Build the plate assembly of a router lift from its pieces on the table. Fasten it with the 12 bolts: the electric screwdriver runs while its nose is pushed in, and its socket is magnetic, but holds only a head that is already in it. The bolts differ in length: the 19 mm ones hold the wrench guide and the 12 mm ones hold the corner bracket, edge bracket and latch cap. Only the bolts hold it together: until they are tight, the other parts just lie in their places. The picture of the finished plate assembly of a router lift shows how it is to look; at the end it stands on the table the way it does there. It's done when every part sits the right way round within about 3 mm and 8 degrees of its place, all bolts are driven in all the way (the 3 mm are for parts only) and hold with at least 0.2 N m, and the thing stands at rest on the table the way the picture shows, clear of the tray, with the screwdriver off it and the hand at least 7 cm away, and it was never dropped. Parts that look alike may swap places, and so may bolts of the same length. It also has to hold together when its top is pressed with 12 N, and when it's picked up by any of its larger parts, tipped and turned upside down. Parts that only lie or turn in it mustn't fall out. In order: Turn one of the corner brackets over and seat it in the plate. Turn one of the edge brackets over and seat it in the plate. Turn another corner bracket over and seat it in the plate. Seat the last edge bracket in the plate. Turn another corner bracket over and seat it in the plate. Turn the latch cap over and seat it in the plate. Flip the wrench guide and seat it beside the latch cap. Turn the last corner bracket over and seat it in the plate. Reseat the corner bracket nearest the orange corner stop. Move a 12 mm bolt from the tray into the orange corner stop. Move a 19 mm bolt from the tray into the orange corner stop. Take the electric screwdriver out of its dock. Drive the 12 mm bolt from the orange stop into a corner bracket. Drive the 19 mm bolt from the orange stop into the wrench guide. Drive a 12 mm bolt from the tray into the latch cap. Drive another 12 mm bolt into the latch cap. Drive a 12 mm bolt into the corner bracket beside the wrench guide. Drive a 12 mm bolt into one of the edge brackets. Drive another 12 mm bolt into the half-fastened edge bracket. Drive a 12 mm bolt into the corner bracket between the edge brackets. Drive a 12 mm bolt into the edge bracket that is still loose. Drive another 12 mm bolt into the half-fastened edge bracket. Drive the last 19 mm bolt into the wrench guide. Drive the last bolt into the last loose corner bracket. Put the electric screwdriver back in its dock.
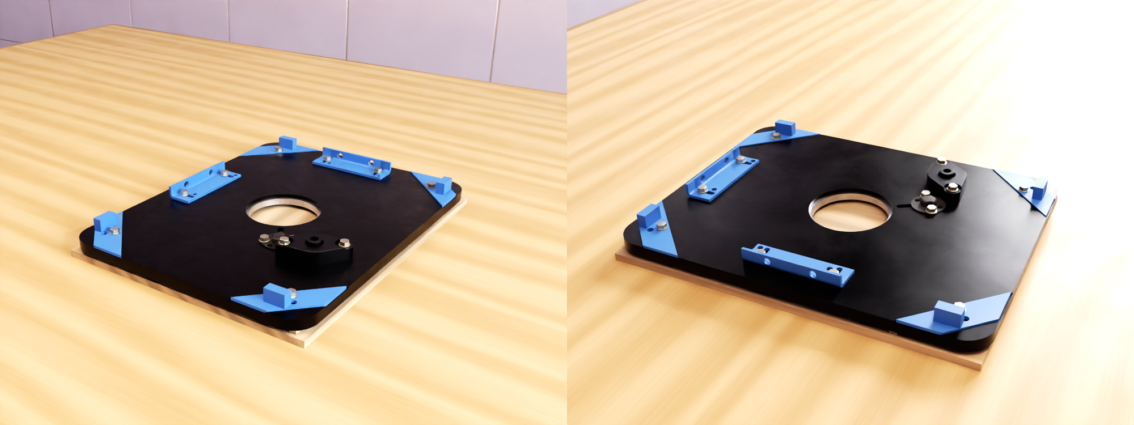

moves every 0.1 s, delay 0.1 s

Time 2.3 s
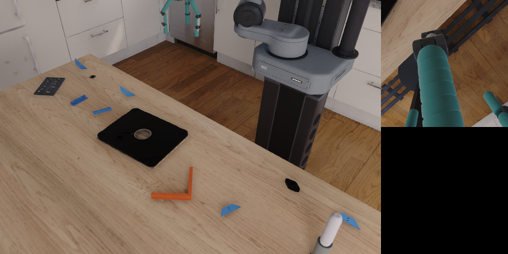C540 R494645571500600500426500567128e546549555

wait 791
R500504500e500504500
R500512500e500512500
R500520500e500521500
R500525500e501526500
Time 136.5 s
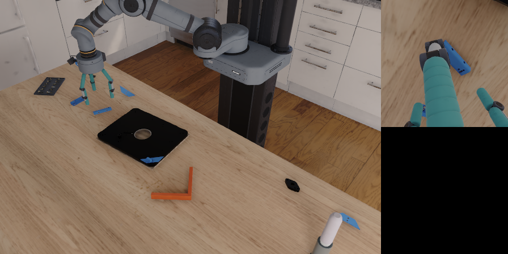C540 R401711551500600501546501411108e452607548

R500514500
R500521500
R500523500
R500520500500501500500
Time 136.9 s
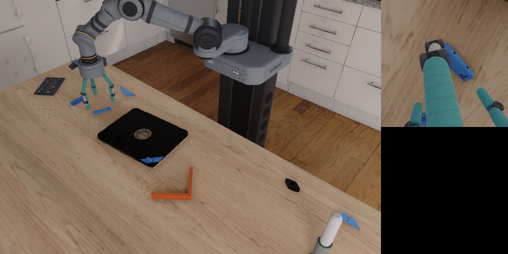C540 R402719551501600501546500411108e450612548

R499513500
R500509500
R500505500
hold
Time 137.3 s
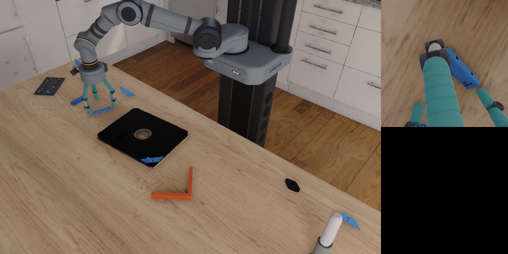C540 R401723551500600501545500411108e449615548

hold
R500500500500500500482
hold
hold
hold
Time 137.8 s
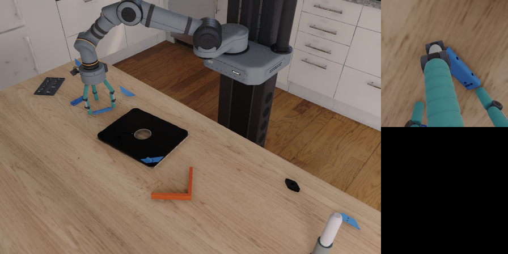C540 R401723551500600501545500411095e449615548

hold
hold
hold
R500498500
R500496500
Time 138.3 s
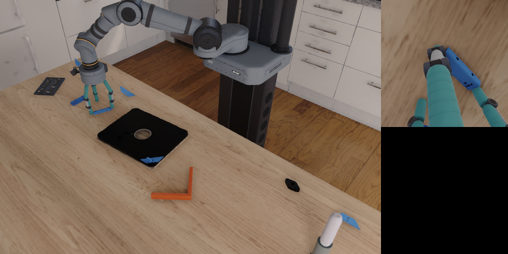C540 R401723551500600501545500411092e449615548

R500495500
R500495500
hold
hold
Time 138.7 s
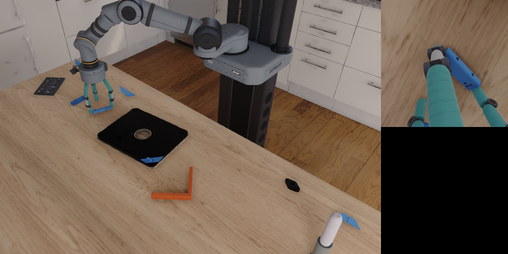C540 R401721551500600501545500411092e449614548

hold
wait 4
R500500500499499501500
R498498499496494501500
R496496497493487502500
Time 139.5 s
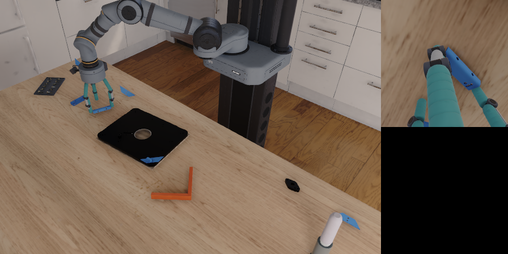C540 R401721551500600499547500412092e449613549

R493494495488478505500
R491492492484470508500
R490489491481465512500
R491488489480463515500
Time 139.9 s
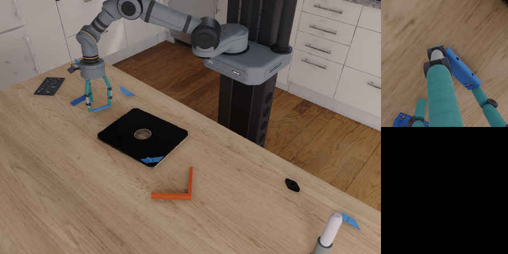C540 R399719548496599484571492430092e449612554

R491488489480463518500
R492488488481464521500
R494488489481466525500
R497488489482468528500
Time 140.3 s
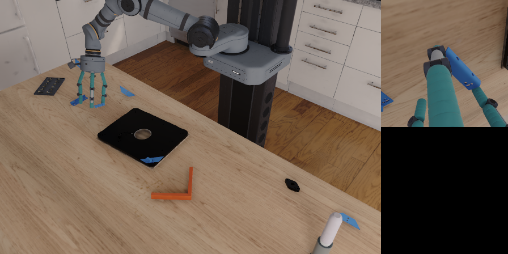C540 R395713543489586450599505487092e448615569

R498490490483470530500
R498492491483472532500e499530523
R500495492483474534500
R502498492484477537500
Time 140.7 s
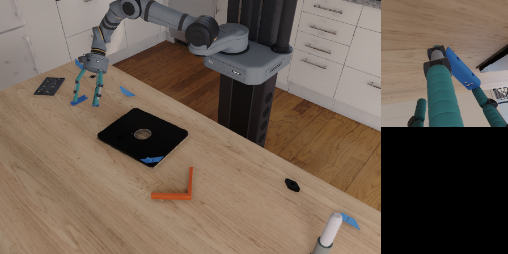C540 R394710539483567428588543519092e447622576

R504503494485481538500
R504505496486483539500
R504508497487487537500
R504511498489490533500
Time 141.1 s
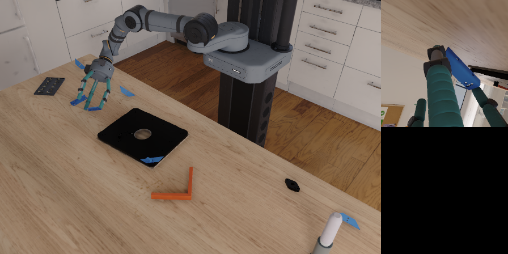C540 R395711536479534408535590526092e447646586

R504510498492494524500
R502508499495498514500
R501506499498499506500
R501504500500500501517
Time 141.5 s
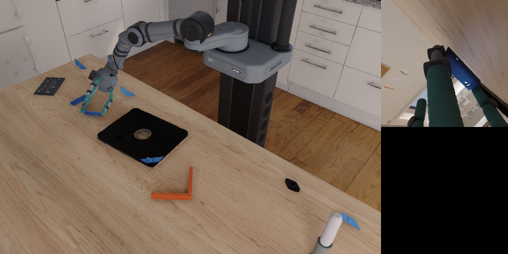C540 R396714536478518404505598517092e447657588

hold
R500500500
R500500499500500500500
hold
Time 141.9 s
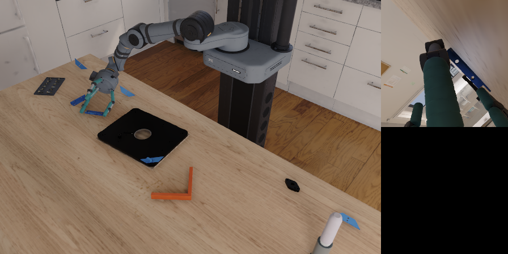C540 R396715536478518404504598517109e447658588

hold
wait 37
R500497500
R500493501
R501488501501500497500
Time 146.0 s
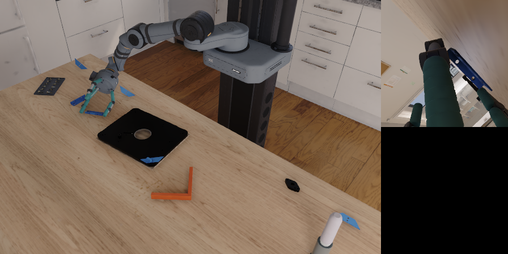C540 R396715536478518404504598517109e447657588

R500484500502500492460
R500482499505501483460
R500483500509502475460
R501487500512504468460
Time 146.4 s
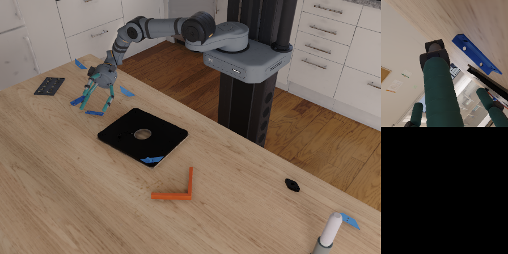C540 R396708536481527406522595522098e447643586

R501494501515507463460
R500499501517511461460
R500501501519514462460
R501502501521518464468
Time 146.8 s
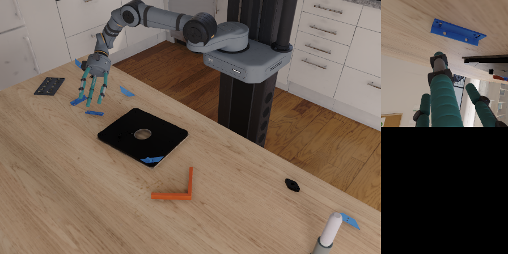C540 R397706536490551415565569533066e445629581

R501502501522521467500
R500502501523524470500
R500502502524527473500e504481467
R500502502525530478500
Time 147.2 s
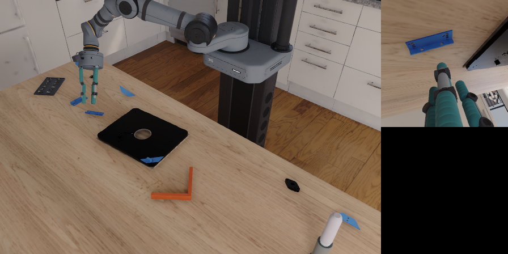C540 R397706537501580441598512518034e445615566

R500502502526532482500
R501505502525533486500
R500508503525534489500
R500510502523532494500
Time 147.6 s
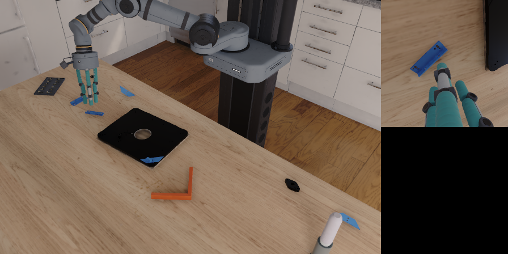C540 R397708538503596473595489470034e448611551

R500512501520528498500
R501512501515521500500
R501510501510514501500
R500506501505507500500
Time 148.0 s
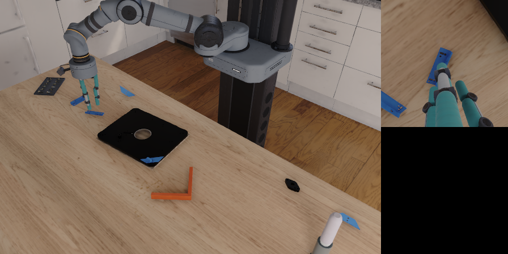C540 R397712539500600498577498436034e450613541

hold
hold
R501501500500500500500
hold
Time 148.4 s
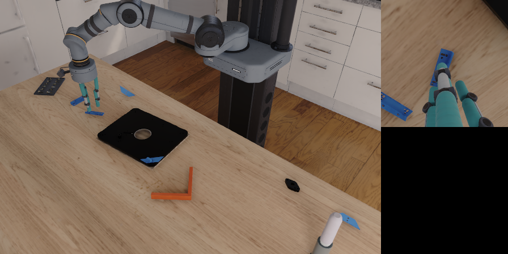C540 R397713539500600500574500433034e450614540

hold
hold
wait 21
R500500500500500500485
R500503500
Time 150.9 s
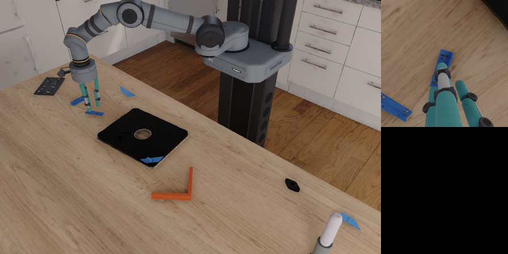C540 R397713539500600500574500433034e450614540

R501507500
R501511500
R502514499
R501515499
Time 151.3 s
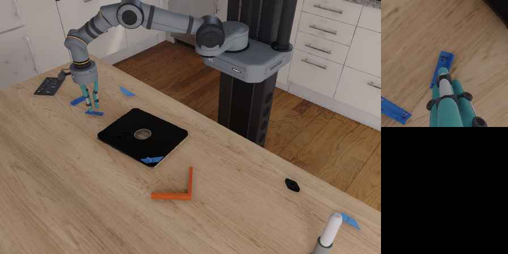C540 R398717539500600500574500433019e449616540

R500513499
R499509500
R499505500
R500503500
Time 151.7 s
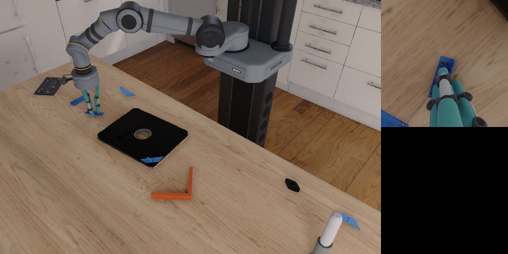C540 R398722539500600501574500433019e449619540

hold
hold
R500500500500500500488
hold
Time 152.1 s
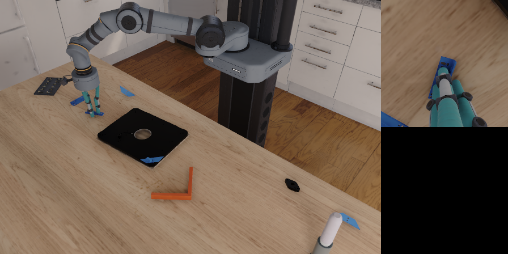C540 R398722538500600500574500433019e449619540

hold
R500500500500500500497
hold
hold
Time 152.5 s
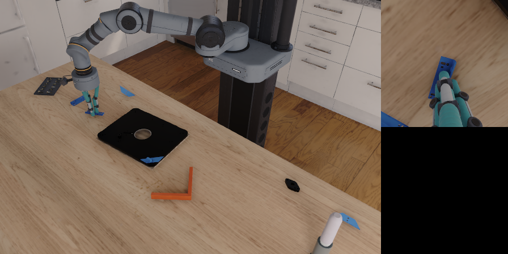C540 R398722538500600500574500433007e449619540

hold
R500497500
R500493500
R500487499
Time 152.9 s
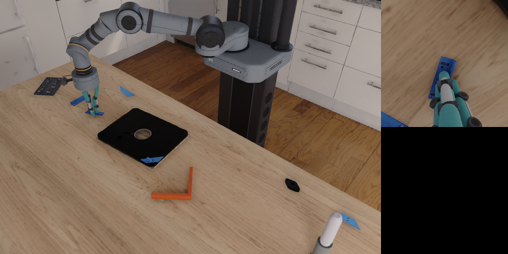C540 R398721538500600500574500433007e449618540

R500480499
R500480500
R500484500
R500491500
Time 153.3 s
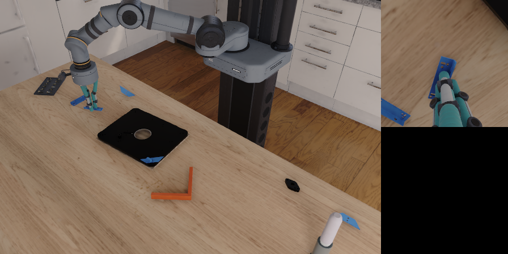C540 R398715538500600500574500433007e450614540

R500496500
hold
hold
hold
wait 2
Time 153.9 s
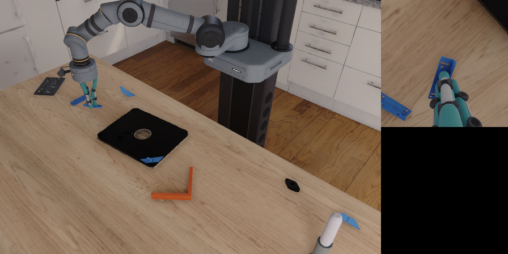C540 R398712538500600500574500433007e450613540

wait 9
R501500499
R505500496500498500500
R512499492500495500500
R521499487500492500500
R528499483500489500500
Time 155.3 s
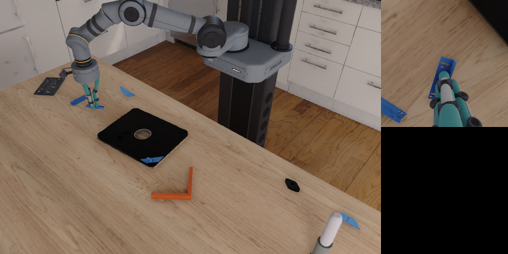C540 R401712536500600500577500437007e452611539

R535499477500486500500e527487482
R540499473500484500500
R543498472500483500500
R543498473500483499500
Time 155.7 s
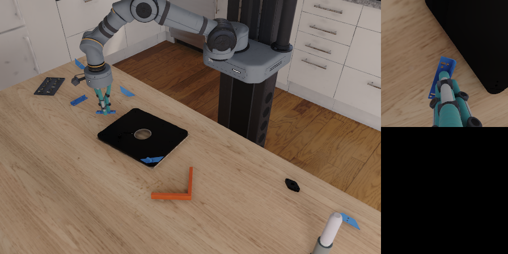C540 R419712524499600499591501458007e467603529

R542498474500483499500
R542499473500483499500
R543499473500483499500
R543499473500484499500
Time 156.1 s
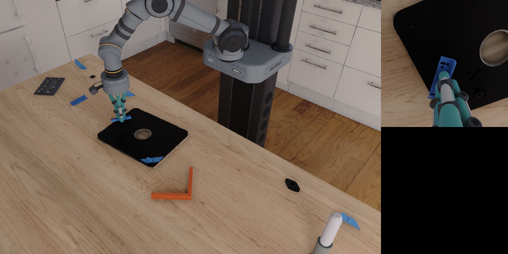C540 R437711512499600499598500482007e479597522

R543500472500483499500
R543500472500483499500
R543499472500483499500
R543498472500483499500
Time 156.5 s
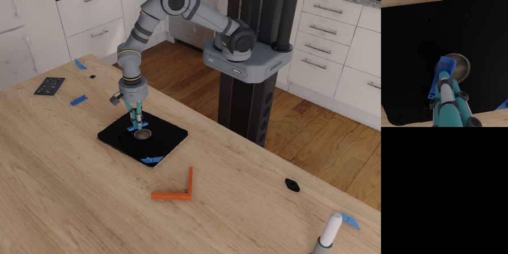C540 R455711500500600499600500508007e491592514

R543499472500483499500
R542501473500484499500
R539502475500485499500
R533502478499487499500
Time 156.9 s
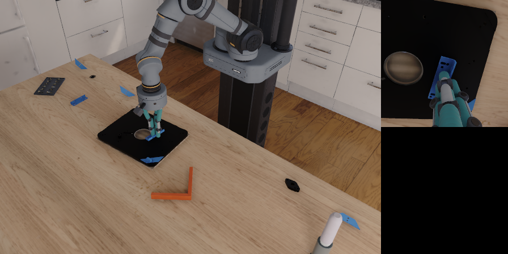C540 R473711489501600499595499531007e503590507

R524504483499490500500
R517505490500493500500
R509505495
R503504498500499499500
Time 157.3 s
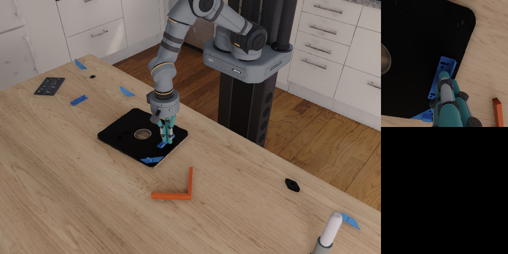C540 R481713483501600499591500542007e507590503

hold
hold
hold
R500500500
hold
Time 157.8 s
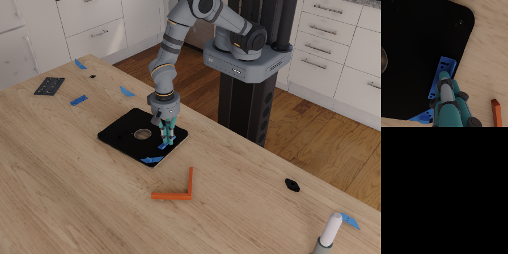C540 R481714483502600499591499542007e507591503

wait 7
R500501500
R499503500500500498500
R499505500
R499505500
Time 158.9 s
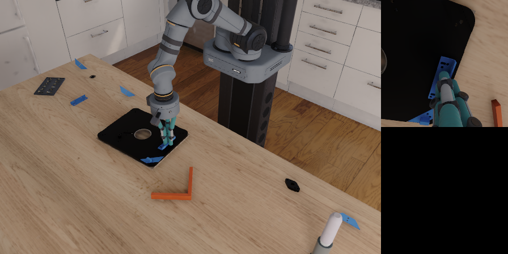C540 R481715483503600499591497542007e505592502

R500503500
R500502500
R500502500
R500502500
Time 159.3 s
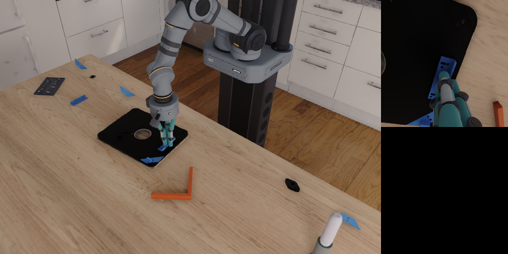C540 R481716483503600499591497542007e505593502

R500502500
R500502500
hold
R500501500
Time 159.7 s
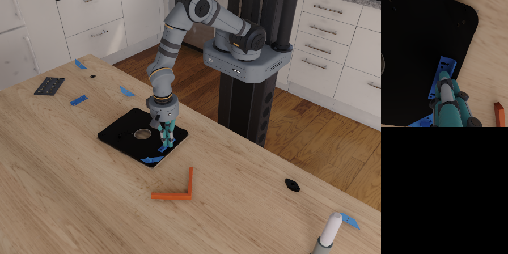C540 R481717483503600499591497542007e504594502

R500501500
hold
R500502500
hold
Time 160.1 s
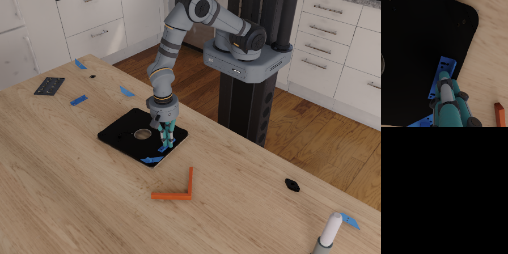C540 R481717483503600499591498542007e504594502

R500500500
hold
hold
hold
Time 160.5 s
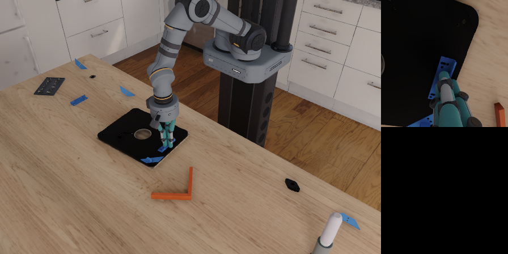C540 R481717483503600499591498542007e504594502

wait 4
R499501498501501499500
hold
R500501497500500500500
R502502498
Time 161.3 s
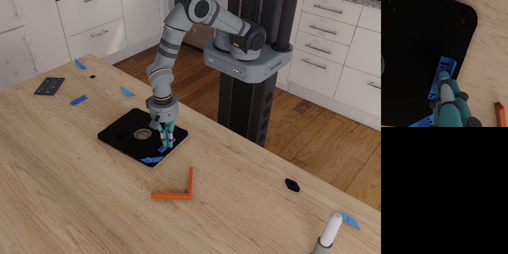C540 R481717483504600500591496541007e504594501

R503502499
hold
R502502501
R502502502
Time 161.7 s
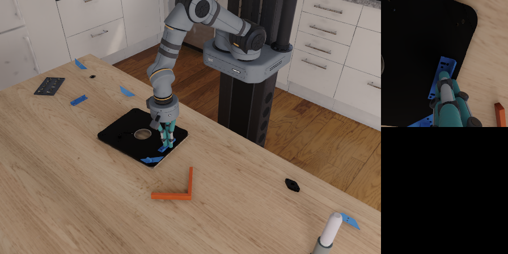C540 R481717483503600500591497541007e505594501

R500502502
R499502502
R498502501
R498502499
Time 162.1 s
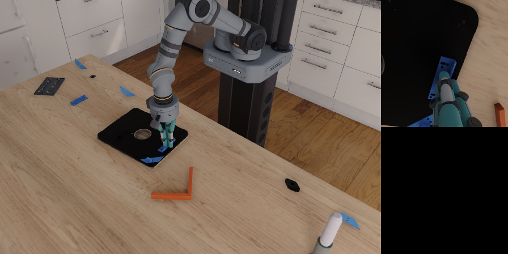C540 R481717483503600499591498542007e504594502

R498502498
R499502498
R499503499
R500503500
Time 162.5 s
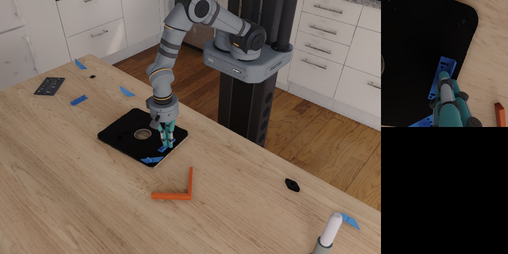C540 R481717483504600499591497542007e504594502

hold
hold
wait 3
R500503500500500500513
hold
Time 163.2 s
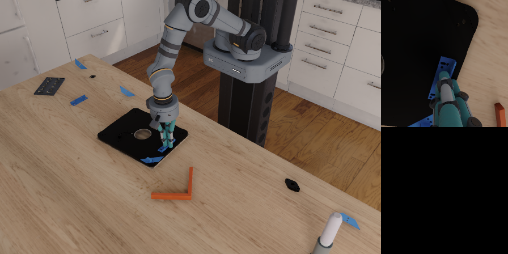C540 R481717483503600499591497542009e504594502

hold
R500503500
hold
hold
